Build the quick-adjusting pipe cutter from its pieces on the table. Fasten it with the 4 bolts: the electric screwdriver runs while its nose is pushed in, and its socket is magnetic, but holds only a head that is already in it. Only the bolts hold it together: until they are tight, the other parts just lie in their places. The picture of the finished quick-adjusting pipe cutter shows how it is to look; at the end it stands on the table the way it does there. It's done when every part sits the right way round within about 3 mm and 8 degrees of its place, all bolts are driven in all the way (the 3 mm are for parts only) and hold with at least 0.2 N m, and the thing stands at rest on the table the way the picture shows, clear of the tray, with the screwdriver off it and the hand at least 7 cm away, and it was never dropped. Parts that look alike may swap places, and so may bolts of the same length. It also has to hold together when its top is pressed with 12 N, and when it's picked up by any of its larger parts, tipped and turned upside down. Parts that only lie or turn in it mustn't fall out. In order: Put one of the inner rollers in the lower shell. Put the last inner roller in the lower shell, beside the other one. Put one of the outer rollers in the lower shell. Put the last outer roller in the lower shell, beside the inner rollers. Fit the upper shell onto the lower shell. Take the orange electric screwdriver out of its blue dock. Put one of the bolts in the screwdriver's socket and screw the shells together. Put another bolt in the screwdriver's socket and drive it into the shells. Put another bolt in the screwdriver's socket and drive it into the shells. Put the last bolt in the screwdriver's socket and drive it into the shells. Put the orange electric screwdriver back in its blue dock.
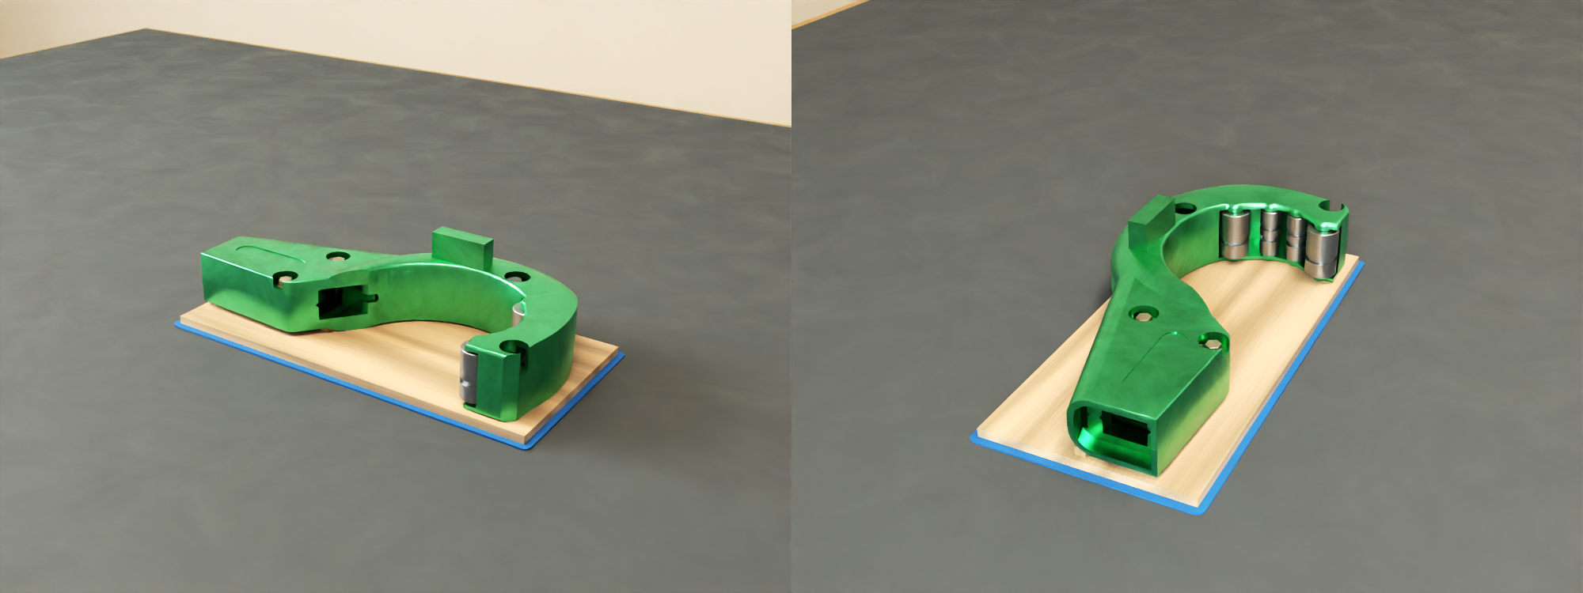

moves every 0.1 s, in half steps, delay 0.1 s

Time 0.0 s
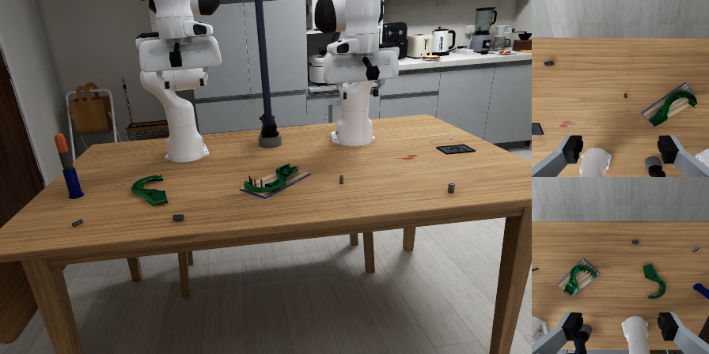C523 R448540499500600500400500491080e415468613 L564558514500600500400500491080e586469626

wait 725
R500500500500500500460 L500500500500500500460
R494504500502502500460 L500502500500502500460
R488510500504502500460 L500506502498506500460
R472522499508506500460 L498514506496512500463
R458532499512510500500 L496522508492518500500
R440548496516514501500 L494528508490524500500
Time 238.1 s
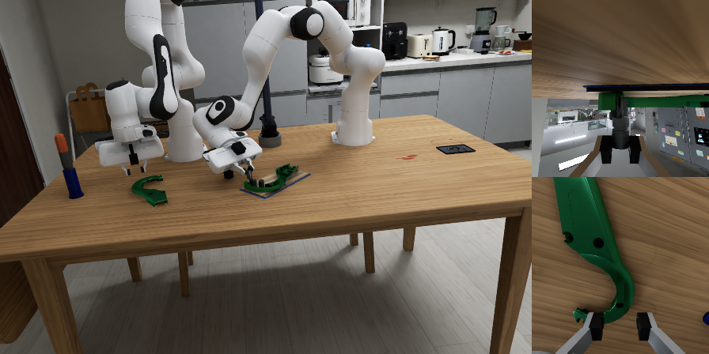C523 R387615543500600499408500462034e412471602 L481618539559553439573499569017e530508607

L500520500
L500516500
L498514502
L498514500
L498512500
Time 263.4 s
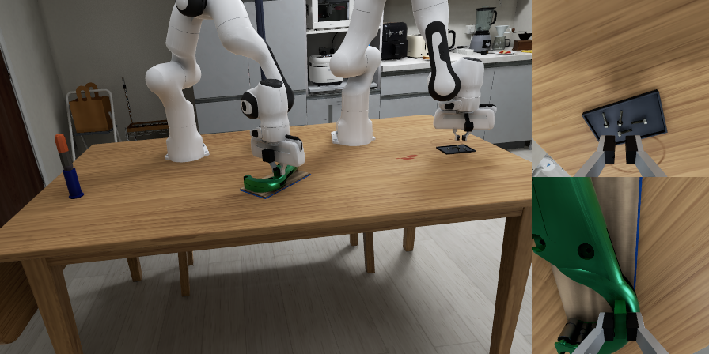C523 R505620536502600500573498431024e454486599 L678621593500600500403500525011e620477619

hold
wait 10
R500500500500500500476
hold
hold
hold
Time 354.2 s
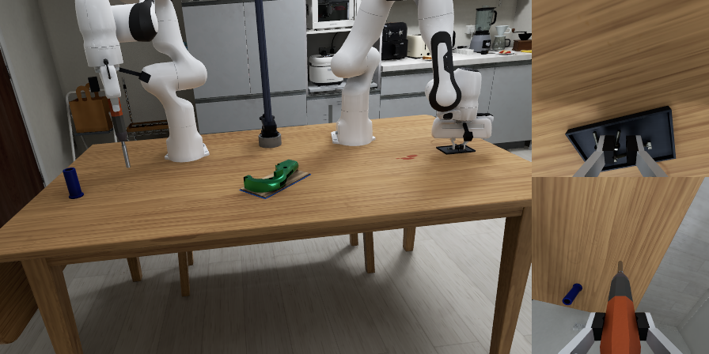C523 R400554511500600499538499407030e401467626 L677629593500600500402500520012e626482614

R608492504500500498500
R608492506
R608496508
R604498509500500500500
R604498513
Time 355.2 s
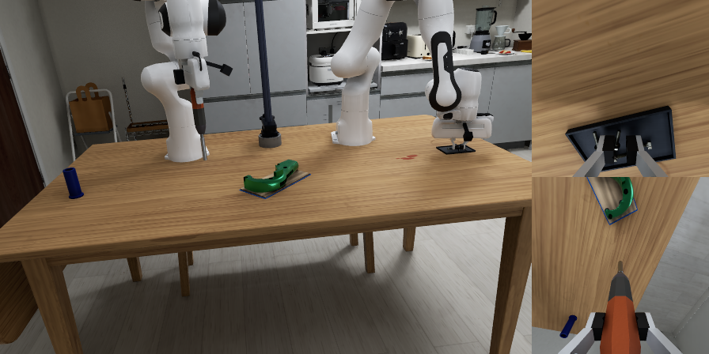C523 R457553517501600499537499407030e410467622 L677629593500600500402500520012e626482614

R603502527
R599500525
R597498527
R599498529500500500500
R603498531500502500500
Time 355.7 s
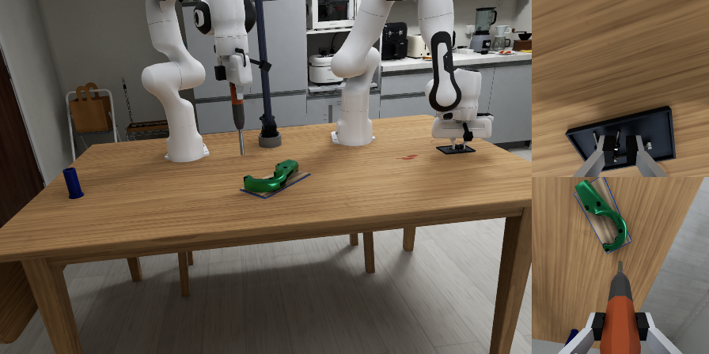C523 R481554523501600500536499407030e416468618 L677629593500600500402500520012e626482614

R603502531
R603500531
R601498533500500498500
R595496533
R587498533
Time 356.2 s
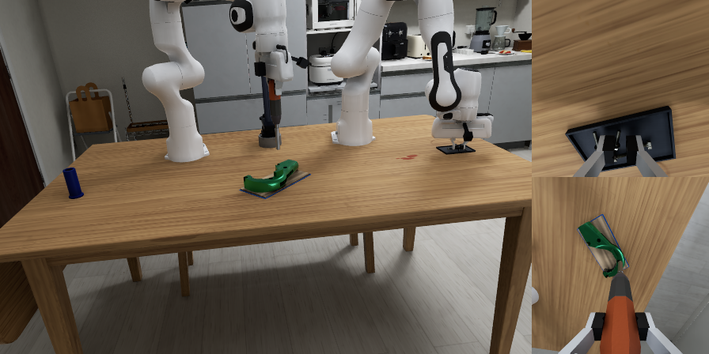C523 R512554533501600500534500406030e428471612 L677629593500600500402500520012e626482614

R573498528
R557498522
R540498513
R526500507
R512498502
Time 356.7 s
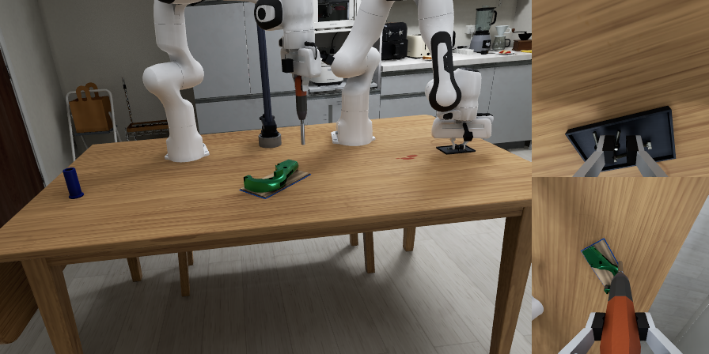C523 R527554539501600500535500406030e434473609 L677630593500600500402500520012e626482613

hold
hold
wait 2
R500498500
L500502498
L502504496
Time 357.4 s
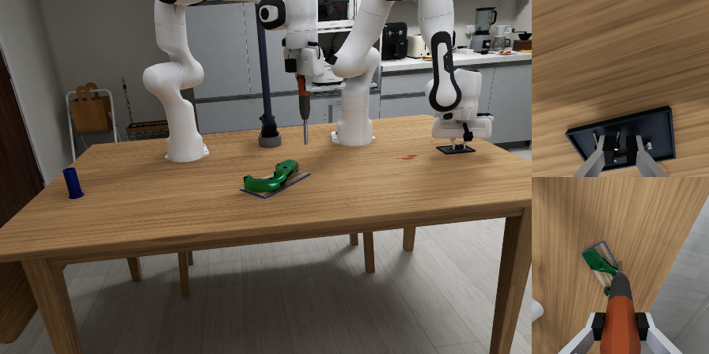C523 R528554539501600500535499406030e435473609 L677630593499600500402500520012e626482613

L502506498
L500504498
L500504500
hold
L500504500
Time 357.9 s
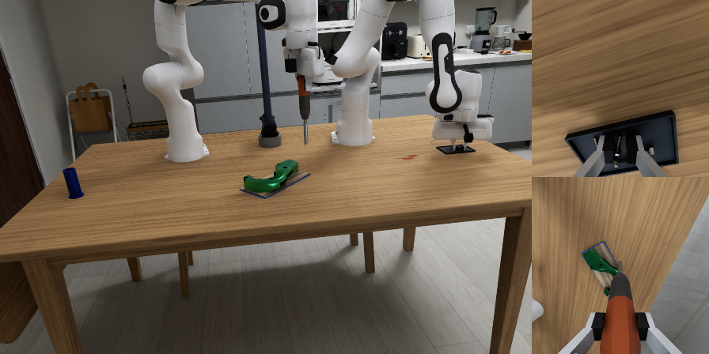C523 R528554539501600500535499406030e435473609 L678631592499600500402499520012e627483613

hold
hold
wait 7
L502502500
hold
hold
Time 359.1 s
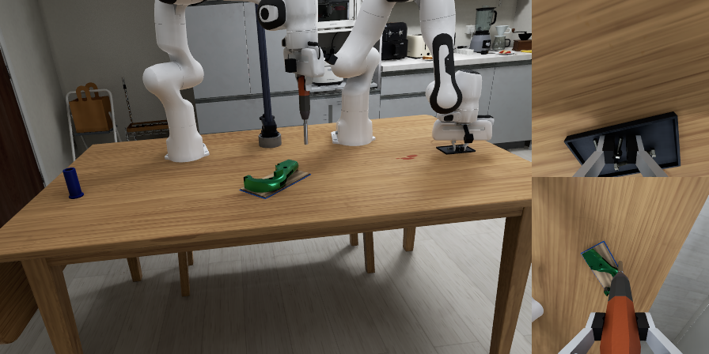C523 R528554539501600500535499406030e435473609 L678631592499600500402499520012e628484612

hold
hold
hold
L500500500500500500488
hold
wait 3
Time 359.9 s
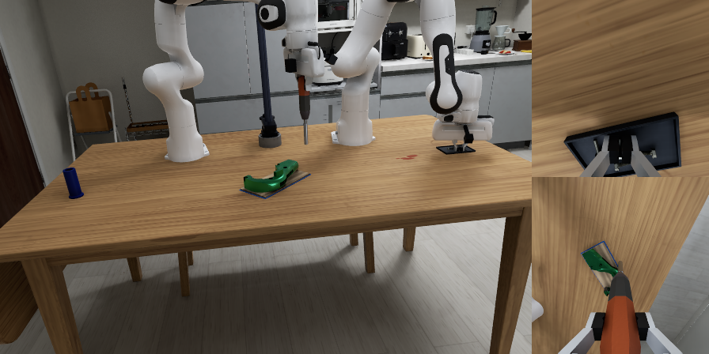C523 R528554539501600500535499406030e435473609 L678631592499600500402499520003e628484612

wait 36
L500496500
L500486500
L500470498
L500448496500498500500
L489442482506494498500
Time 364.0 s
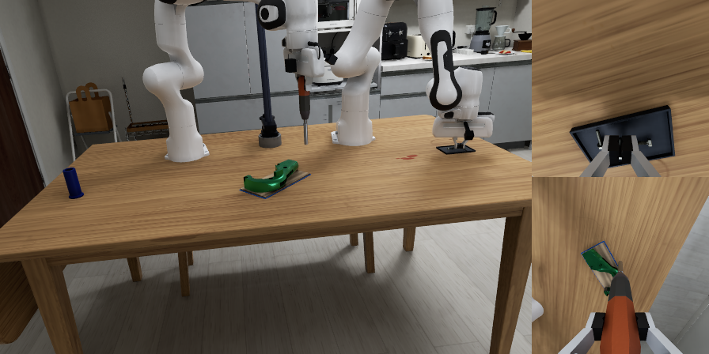C523 R528554539501600500535500406030e435473609 L678625592500600500402500519003e623480615

L465458457516484499500
L446478434524476499500
L444484424528472497500
R500498500 L445486422528472499500
L442490424526472501500
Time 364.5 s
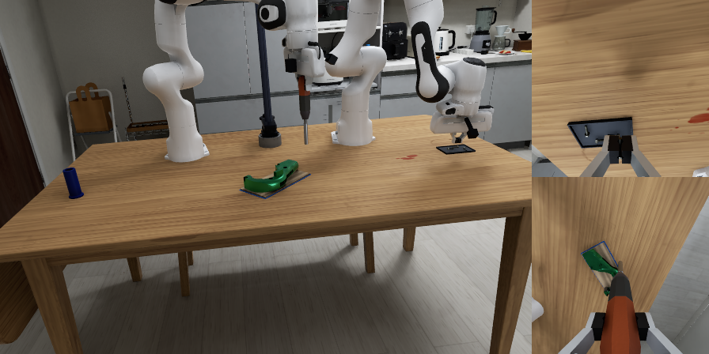C523 R529554539501600500535499406030e435473609 L666618576499598519400500497003e609477610

L438494428526472503500
L436494428526472505500
L432494430526472507500
L428496436524472509500
L424498439524472511500
